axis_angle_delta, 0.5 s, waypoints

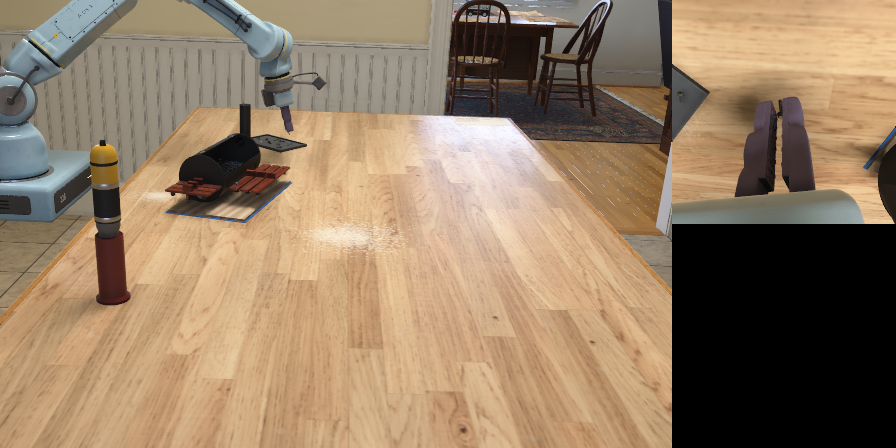R 668 117 90, 22 7 -97, 28 -96 0, 6. Base. Camera 845 -1648 488, -3 94 -34, 100 5 3

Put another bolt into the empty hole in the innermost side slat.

position: -0.8 -13.7 0.0; rotation: -0.09 0.77 -0.63 32.2; gripper: 0.3
base: 0.0 0.0 0.0
